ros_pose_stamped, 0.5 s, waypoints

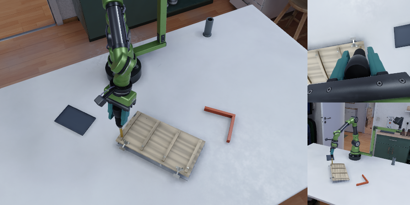R 351 -150 193, 11 -23 -97, -82 -58 4, 39. Camera 854 -260 967, -53 26 -81, 45 90 0
pose: {position: {x: 0.3514, y: -0.1503, z: 0.1927}, orientation: {x: 0.882, y: -0.454, z: 0.103, w: 0.077}}
gripper: {position: 0.0389}

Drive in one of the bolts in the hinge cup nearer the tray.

pose: {position: {x: 0.3791, y: -0.1302, z: 0.1862}, orientation: {x: 0.880, y: -0.436, z: 0.047, w: 0.184}}
gripper: {position: 0.0001}
